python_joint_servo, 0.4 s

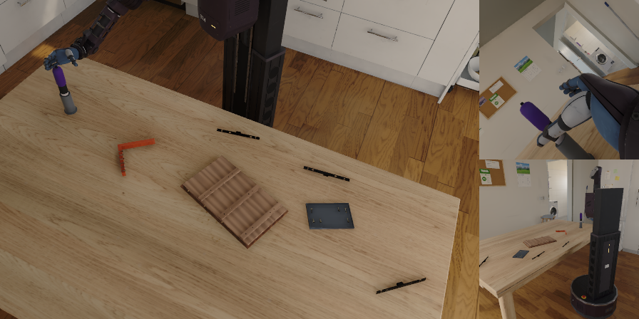R joints 42 51 -80 50 52 60 110, 572 -309 158, 43 89 13, 87 -45 20, 81, tips 13 -11 103, 18 89 104, 3 90 106, -11 90 102, -24 88 86. Torso joints 682. Base. Camera 905 1034 1208, -43 -45 -79, -77 64 6
arm.servo_j([0.738, 0.896, -1.405, 0.878, 0.915, 1.044, 1.926])
arm.gripper.move(0.081)
arm.move_thumb(0.013, -0.011, 0.103)
arm.move_index(0.018, 0.089, 0.104)
arm.move_middle(0.003, 0.090, 0.106)
arm.move_ring(-0.011, 0.090, 0.102)
arm.move_little(-0.024, 0.088, 0.086)
torso.move(0.682)
base.move(0.000, 0.000, 0.000)

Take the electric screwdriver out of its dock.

arm.servo_j([0.743, 0.889, -1.397, 0.904, 0.920, 1.015, 1.903])
arm.move_thumb(0.013, -0.010, 0.104)
arm.move_index(0.018, 0.089, 0.105)
arm.move_ring(-0.010, 0.091, 0.102)
